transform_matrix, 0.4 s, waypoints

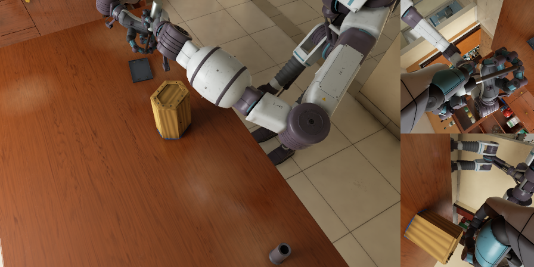R 740 -162 244, 26 91 -31, -96 21 -19, 0, tips 24 51 133, 28 66 135, 9 55 79. L 744 -182 391, 60 -80 -6, 80 59 13, 0, tips 85 -117 97, 32 -42 86, 7 -40 72. Base. Camera 962 710 1008, -26 -49 -83, -89 46 1
right matrix: 0.110 -0.959 0.263 0.740 -0.346 0.211 0.914 -0.162 -0.932 -0.191 -0.309 0.244; gripper: 0.000; thumb: 0.024 0.051 0.133; index: 0.028 0.066 0.135; middle: 0.009 0.055 0.079
left matrix: 0.071 0.800 0.596 0.744 0.129 0.585 -0.800 -0.182 -0.989 0.134 -0.061 0.391; gripper: 0.000; thumb: 0.085 -0.117 0.097; index: 0.032 -0.042 0.086; middle: 0.007 -0.040 0.072
base: 0.000 0.000 0.000

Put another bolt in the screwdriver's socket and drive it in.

right matrix: 0.110 -0.958 0.263 0.739 -0.346 0.212 0.914 -0.160 -0.932 -0.192 -0.309 0.246; thumb: 0.025 0.055 0.131; index: 0.029 0.063 0.133
left matrix: 0.067 0.800 0.596 0.744 0.133 0.585 -0.800 -0.181 -0.989 0.133 -0.067 0.391; thumb: 0.083 -0.118 0.098; index: 0.032 -0.043 0.080; middle: 0.007 -0.045 0.070
